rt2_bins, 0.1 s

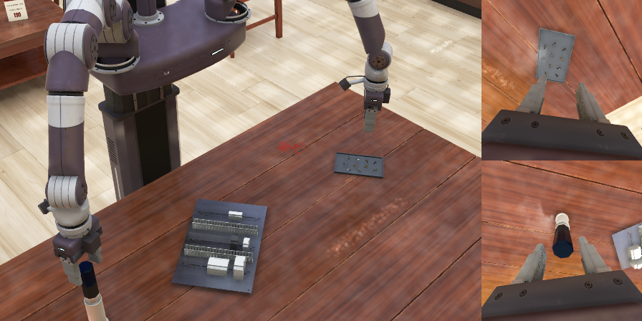R 396 -516 208, 0 0 -100, -37 93 0, 58. L 423 423 152, 0 0 -100, -62 78 0, 53. Base. Camera 1250 -855 1218, -57 52 -64, 67 74 1

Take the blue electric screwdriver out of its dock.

0 128 128 116 128 128 128 99 128 128 128 128 128 128 111 128 128 128
